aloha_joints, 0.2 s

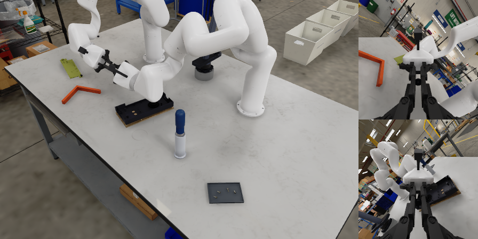R joints -7 24 -15 134 73 103 -115, 429 -217 160, 0 100 0, 71 0 -71, 12. L joints 2 37 38 120 114 58 -120, 428 -165 160, 0 -100 0, -71 0 71, 11. Camera 1011 800 818, -54 -52 -66, -70 72 0
[0.035, 0.643, 0.656, 2.103, 1.983, 1.009, -2.088, 0.12, -0.125, 0.418, -0.258, 2.337, 1.270, 1.800, -2.010, 0.13]

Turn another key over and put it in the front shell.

[0.035, 0.643, 0.656, 2.104, 1.983, 1.010, -2.088, 0.12, -0.126, 0.419, -0.257, 2.336, 1.269, 1.801, -2.010, 0.00]
